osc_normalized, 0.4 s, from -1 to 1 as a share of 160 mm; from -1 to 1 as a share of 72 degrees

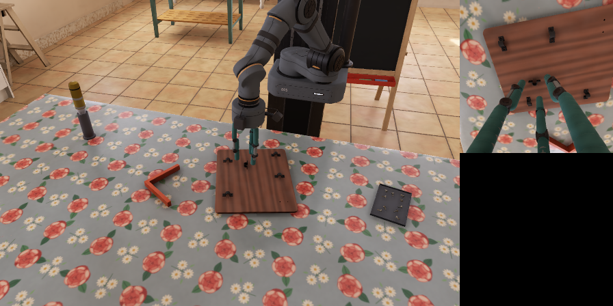R 506 -76 59, 0 -1 -100, 62 78 -1, 51. Base. Camera 1396 161 766, -76 -25 -60, -31 95 -1

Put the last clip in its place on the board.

[0.000, -0.021, 0.003, 0.000, 0.000, -0.393, 0.21, 0.000, 0.000, 0.000]
